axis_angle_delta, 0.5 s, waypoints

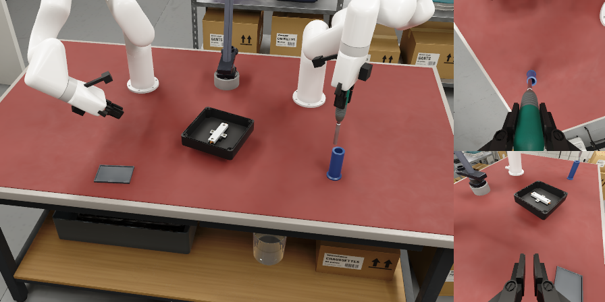R 474 -289 933, -33 70 -64, 90 43 0, 12. L 488 406 1062, 0 -3 -100, -90 44 -1, 30. Camera 1718 254 1869, -76 -11 -64, -15 99 0

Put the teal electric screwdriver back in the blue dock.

right position: 0.0 0.0 0.0
left position: -0.1 1.4 -0.8; rotation: -0.06 0.93 0.36 0.1; gripper: 0.0
